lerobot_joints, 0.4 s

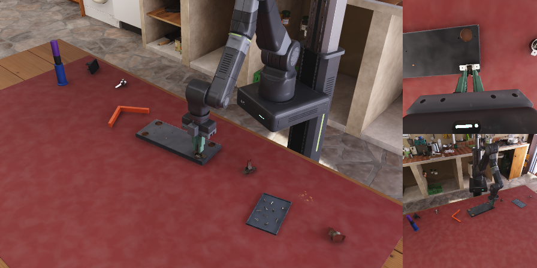R joints -26 45 96 -3 38 3, 505 137 61, 2 -3 -100, -43 90 -3, 12. Torso joints 438. Base. Camera 1085 1167 971, -40 -70 -59, -87 50 0
{"j1.pos": -26.0, "j2.pos": 45.3, "j3.pos": 96.1, "j4.pos": -2.8, "j5.pos": 38.4, "j6.pos": 2.8, "grip.pos": 11, "t1.pos": 437.7, "forward.pos": 0.0, "left.pos": 0.0, "turn_left.pos": 0.0}

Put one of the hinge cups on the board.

{"j1.pos": -24.9, "j2.pos": 45.9, "j3.pos": 95.5, "j4.pos": -0.3, "j5.pos": 38.3, "j6.pos": -0.3, "grip.pos": 0, "t1.pos": 437.6, "forward.pos": 0.0, "left.pos": 0.0, "turn_left.pos": 0.0}
